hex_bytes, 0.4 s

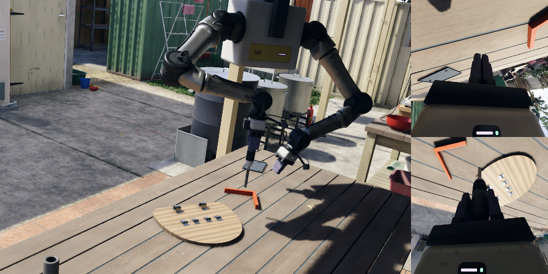R 248 521 1626, 0 100 -1, 1 -1 -100, 31. L 416 717 1918, -43 90 -2, -68 -34 -65, 2. Base. Camera 801, 4 30 95, 99 -13 0

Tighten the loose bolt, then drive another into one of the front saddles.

B7B4FF71F80A7FF838FFFB5FAC373B8235214DEF85800800800
